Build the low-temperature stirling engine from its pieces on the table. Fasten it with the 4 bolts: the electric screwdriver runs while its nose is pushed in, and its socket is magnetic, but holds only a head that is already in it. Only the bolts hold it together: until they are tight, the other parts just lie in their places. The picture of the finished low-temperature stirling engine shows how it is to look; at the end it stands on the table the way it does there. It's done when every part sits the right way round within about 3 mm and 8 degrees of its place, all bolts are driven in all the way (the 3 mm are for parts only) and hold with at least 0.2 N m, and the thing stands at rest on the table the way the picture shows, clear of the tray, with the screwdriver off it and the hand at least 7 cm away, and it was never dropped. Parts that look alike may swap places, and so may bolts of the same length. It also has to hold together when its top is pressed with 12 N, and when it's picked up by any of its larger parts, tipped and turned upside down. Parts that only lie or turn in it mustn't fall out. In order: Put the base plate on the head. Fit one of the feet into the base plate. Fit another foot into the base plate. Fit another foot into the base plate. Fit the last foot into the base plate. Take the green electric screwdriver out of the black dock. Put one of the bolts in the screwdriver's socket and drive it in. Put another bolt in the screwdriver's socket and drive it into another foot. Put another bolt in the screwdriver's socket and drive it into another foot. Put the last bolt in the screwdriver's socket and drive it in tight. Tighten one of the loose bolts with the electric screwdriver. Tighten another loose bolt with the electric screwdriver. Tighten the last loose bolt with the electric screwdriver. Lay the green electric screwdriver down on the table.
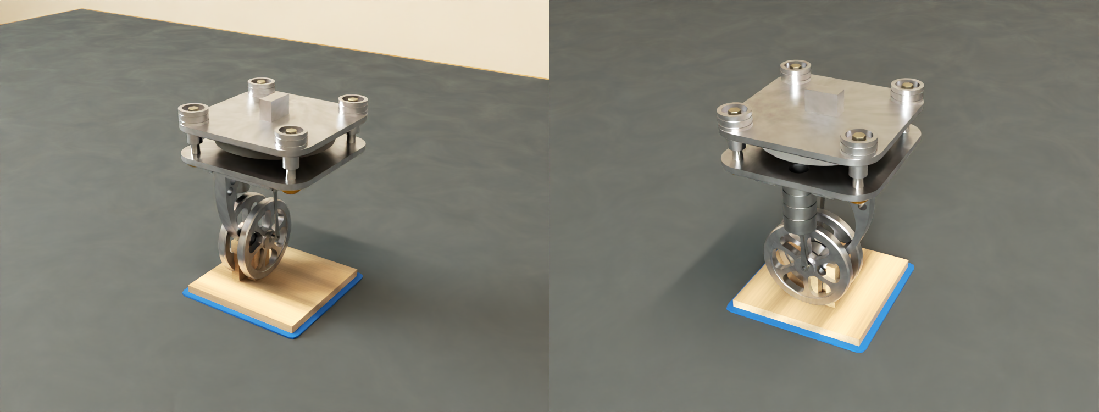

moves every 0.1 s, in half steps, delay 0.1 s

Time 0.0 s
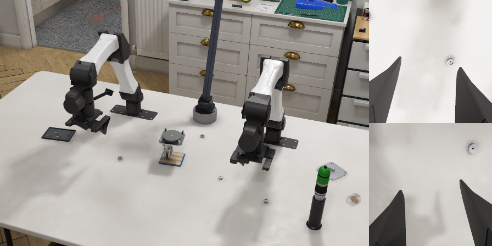C532 R424760653501600503595500467075 L564761605501600502594500467075

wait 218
R503502499499500502482 L503500499500498500497
R508508495494496501500 L512500500499490497500
R517516492489492503469 L522500499498480496493
R533524485482488505500 L538502500497466493500
R550532484476484508487 L554500501495452492497
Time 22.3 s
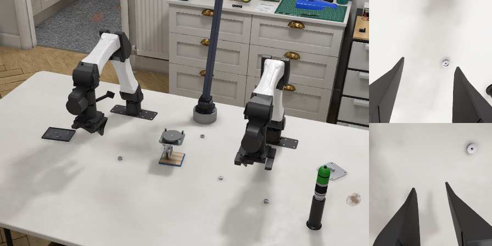C532 R426762652500600498596499471039 L567762605502600502597498476068

R563542485469478509500 L569500503495440490500
R567546490465476507500 L575502505493432489497
R561542496468478506500 L576504507494428487500
R551534501473482505500 L575506512492428486496
R539524506482488503500 L578504516491428487500
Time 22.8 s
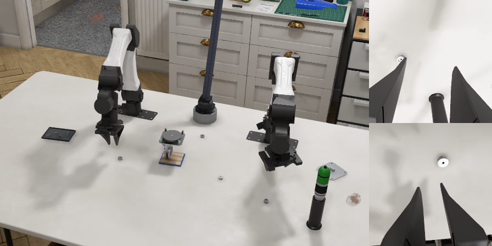C532 R441772649497596472599500488026 L584763605511599501595489529058

R525514506489492503500 L575504519491428487497
R511506505494496501500 L574504521491428487500
L573508522491430485497
L574508525491430485500
L572510528491430485496
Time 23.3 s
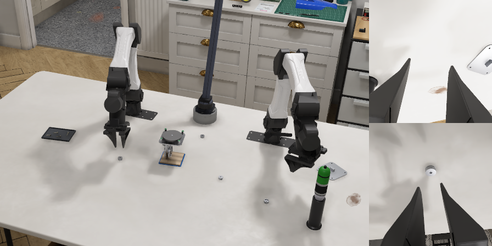C532 R445775650498594466600500493026 L602765610522597504559483579052

L572510531491430485500
L571510533489430484497
L571508537487428483500
L571508542488428481497
L568510545490430482500
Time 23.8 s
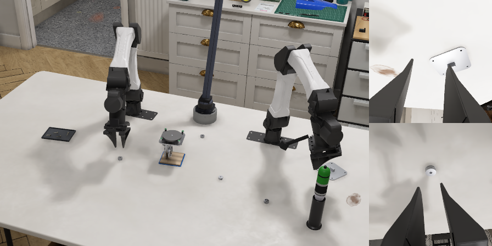C532 R445775650497594466600500493026 L620767618530595512501487599042

L565512548490434482500
L556510547490440482500
L544506539492452486500
L532504527495466490500
L522502518495478492500
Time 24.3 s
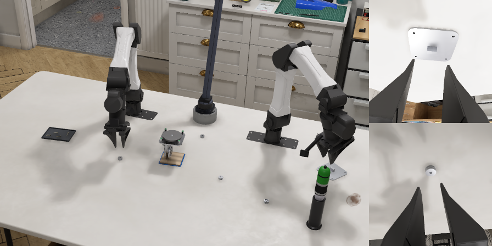C532 R445775650497594466600500493026 L633769628535591521453498588042

hold
hold
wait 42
L503500502
L505504503
L507512504
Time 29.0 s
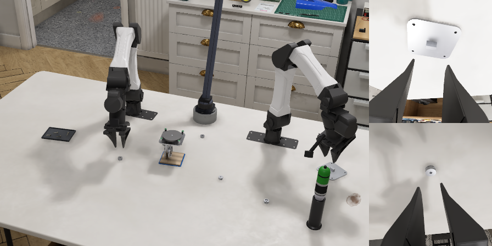C532 R445775650497594466600500493026 L635770630536591522447500585042

L510522506500498500500
L514530508
L516540512500496500500
L516544512
L514542511
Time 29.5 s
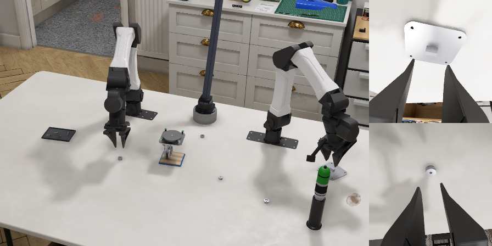C532 R445775650497594466600500493026 L638776632536591522445501584042

L511536509
L506526506
L502520504
L501512503
L501508503
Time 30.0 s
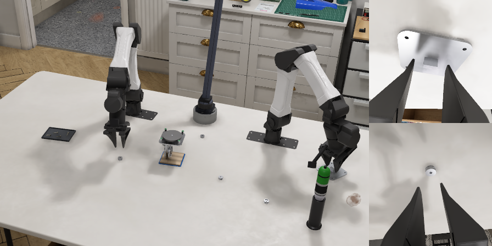C532 R445775650497594466600500493026 L640783633536591522445501584042

L499506502
hold
hold
L501502503499498502494
hold
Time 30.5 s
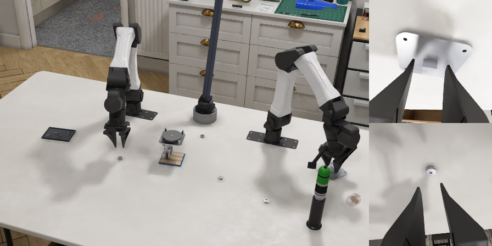C532 R445775650497594466600500493026 L640783633536591523445501584038

L499502502502500501494
hold
L502502501500500500494
hold
L498500499500500500494
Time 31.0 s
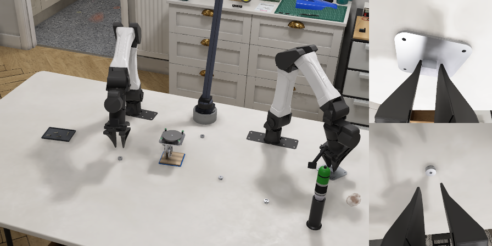C532 R445775650497594466600500493026 L640783633535591523445500584024

hold
L501500503500498500494
hold
hold
hold
L499500502502500501494
hold
L499500502
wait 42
L500500500500500500500
L500494500
L498488499500502500500
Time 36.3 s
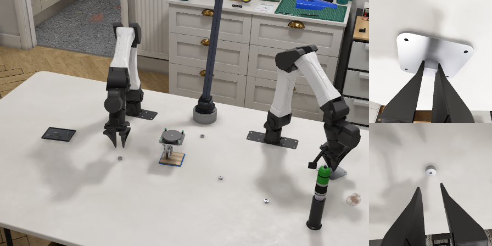C532 R445775650497594466600500493026 L640783633535591523445501583017

L493480489499508502500
L487470475499518502500
L473464457498532503500
L455462444496546507500
L438464433496560510500
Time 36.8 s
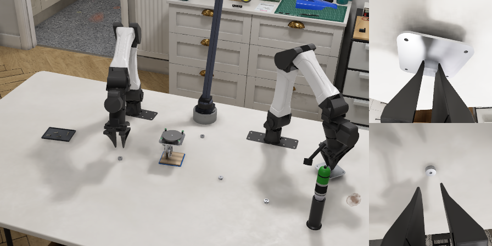C532 R445775650497594466600500493026 L636779628535592518458499591017

L424466429498568511500
L416468431498572511500
L409470438499572509500
L404470447497574508500
L402470453497574508500
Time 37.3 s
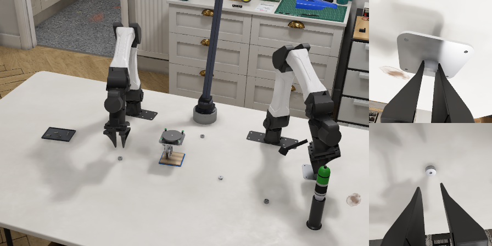C532 R445775650497594466600500493026 L616771612531595496516499599017

L398470460499574506500
L396468466499574506500
L394466474497574505500
L395466479497574505500
L393468487495574504500
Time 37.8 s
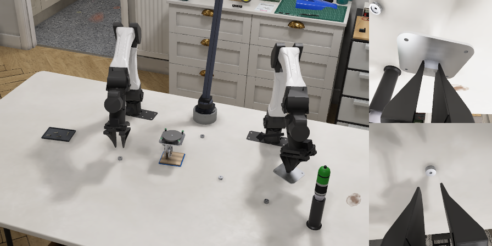C532 R445775650497594466600500493026 L591764604517596479571503570017

L391466493495574504500
L390466502495574504500
L393464506493574503500
L391464512493574503500
L392464518491574504500
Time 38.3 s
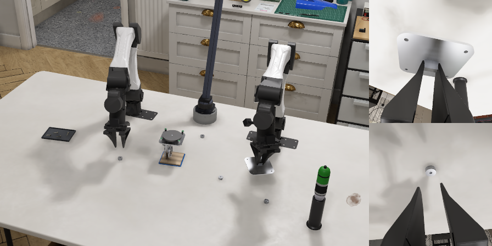C532 R445775650497594466600500493026 L565757604497595470599507514017

L392464525491574504500
L395466531491572504500
L397466537491572504500
L397468544490574505500
L401472549490572505500
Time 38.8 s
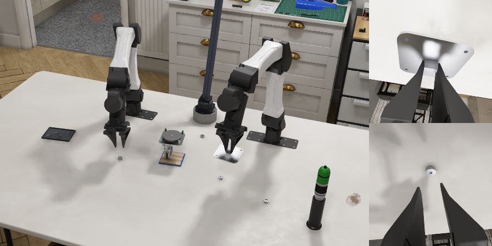C532 R445775650497594466600500493026 L539749611476593472588509454017

L403480553491572504500
L405488558492570502500
L404496563494570501500
L407502569496570500500
L410506571496568502500
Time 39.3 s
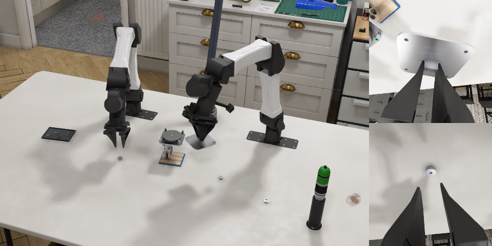C532 R445775650497594466600500493026 L516747625461591487546507411017

L416508577496566502500
L422508576496564502500
L431506572496556502500
L442504565497548505500
L462502549498534503500
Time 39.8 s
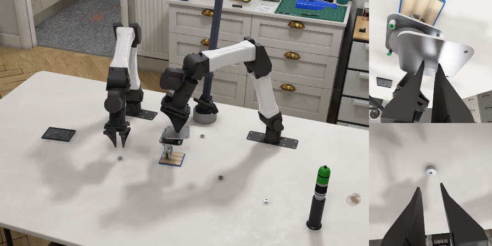C532 R445775650497594466600500493026 L498750643459591506496504400017

L473500532498524503500
L482498517
L491498506
L494496501501502503500
hold
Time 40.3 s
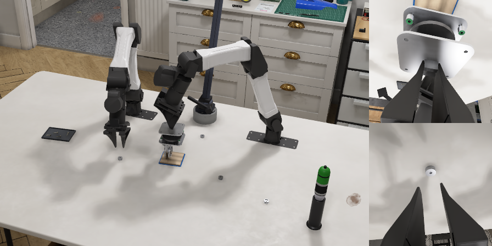C532 R445775650497594466600500493026 L494750649459591510482503402017

hold
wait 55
L497500501
L498502499
L499508497
L499510502501502503500
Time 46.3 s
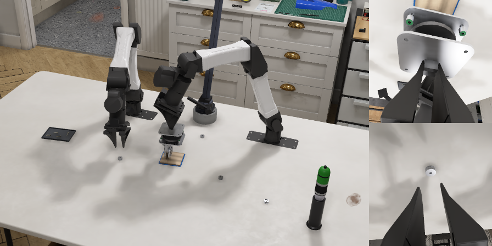C532 R445775650497594466600500493026 L494751649459590511482504402017

L500512500502502504500
L500510500502502504500
L499506497
L498502496
L498498496500500504500
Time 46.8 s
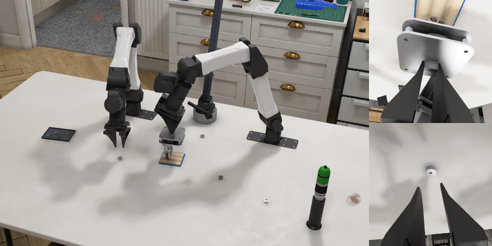C532 R445775650497594466600500493026 L494756649459590513481506402017

L498494499
L498494499
L498496499
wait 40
L496494500
L496494500500500504500
L497494498
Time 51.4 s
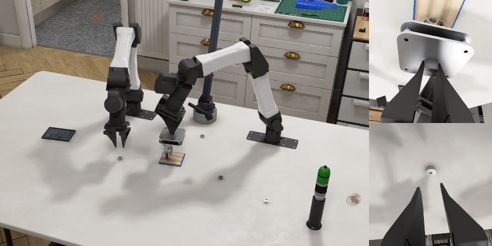C532 R445775650497594466600500493026 L494756649459590513481506402017

hold
L498494499500500504500
hold
L497494501
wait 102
R500502500
R499506497
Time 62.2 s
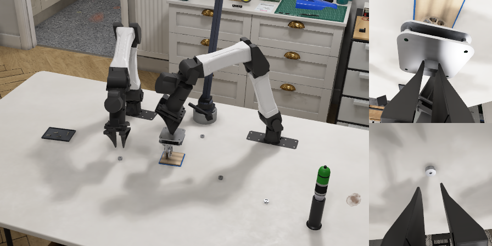C532 R445775650497594466600500493026 L494756649458590513481505402017

R500514493
R502526489502500501500
R499536490503500502500
R500540488
R501536491
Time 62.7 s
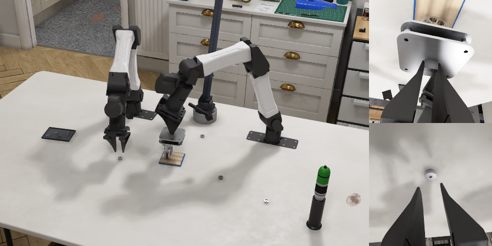C532 R445780648497594466600501493026 L494756649458590513481505402017

R501530494
R502522497
R501514498
R502510501502500501500
hold
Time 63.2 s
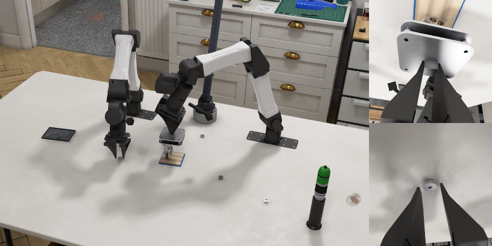C532 R445785646497594466600501493026 L494756649458590513481505402017

hold
hold
R499504502500500500494
hold
R503504502502500501494
hold
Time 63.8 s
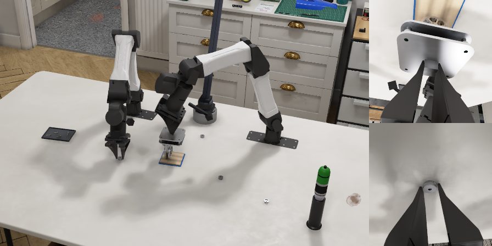C532 R445785646496594466600501493020 L494756649458590513481505402017

R500502500500500500494
hold
R502502501
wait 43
R502500501 L496494500500500504514
R502496501 L496494500500500504509
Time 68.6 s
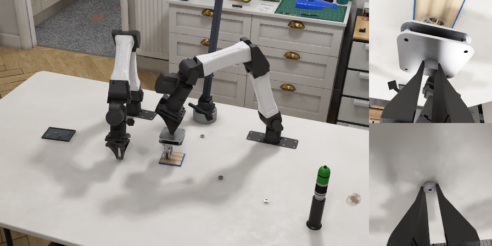C532 R445786646496594466600502493016 L494756649458590513481505402019

R503490499499502497500 L498494499501500503500
R512478496495506492500
R525466490491510485500
R537456483484518473500
R553450476478524463500 L500490500
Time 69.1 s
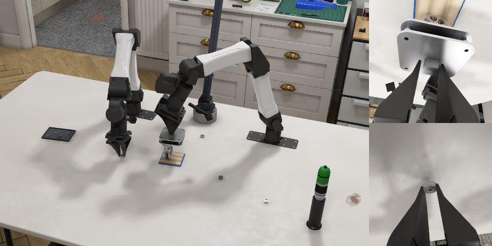C532 R448782646501593464599494488016 L494756649457589514481506402026

R568442474476528452500 L500484500
R575436478477530443500 L498478499501496506500
R577428482481530436500 L495474497501488513500
R577422489485524434500 L493476500504482524500
R573414496488520433500 L493482503507472538500
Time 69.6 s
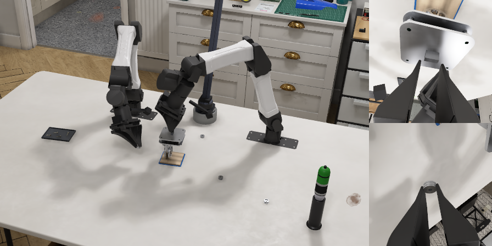C532 R465767640529578444580449470016 L493752649452587512485505401026

R568410505489516434500 L497488505510466549500
R564404511494510435500 L507490511514464556500
R559400523498504435500 L515488517517466563500
R554398534502500437500 L519482522522470566500
R546402543505496439500 L515470521522478566500
